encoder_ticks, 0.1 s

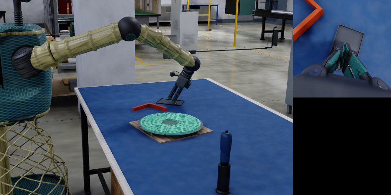R joints 114 23 32 68 -21 -77 50, 852 -214 38, -37 29 -88, 62 78 0, 2. Torso joints 502. Base. Camera -30 -2162 646, 33 90 -27, 94 -35 0
3346,2311,2413,2824,1805,1175,2618,2,502,0,0,2048

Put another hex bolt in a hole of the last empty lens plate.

3348,2311,2413,2824,1806,1172,2617,0,502,0,0,2048
